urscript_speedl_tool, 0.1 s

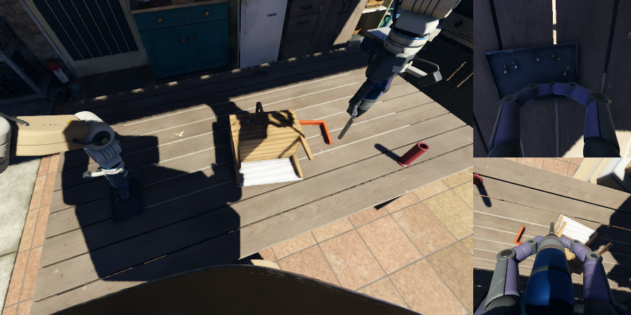R 306 334 379, 0 100 -1, -87 0 -50, 22, tips 0 -21 145, 0 18 146. L -401 660 316, -16 99 -5, -34 -1 94, 0, tips 0 8 130, 0 -6 130. Base. Head 0 55. Camera 679, 0 82 57, 100 0 0

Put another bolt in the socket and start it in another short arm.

speedl(in_tool([-0.034, 0.111, -0.002, 0.00, 0.00, 0.00]), a=5) # right
rq_move(240) # right
set_thumb([0.000, 0.000, 0.000]) # right
set_index([0.000, 0.000, 0.000]) # right
speedl(in_tool([-0.006, -0.009, -0.148, 0.08, -0.50, -1.17]), a=5) # left
rq_move(255) # left
set_thumb([0.000, 0.000, 0.000]) # left
set_index([0.000, 0.000, 0.000]) # left
set_base([0.000, 0.000, 0.00])
set_head([0.00, 0.00])
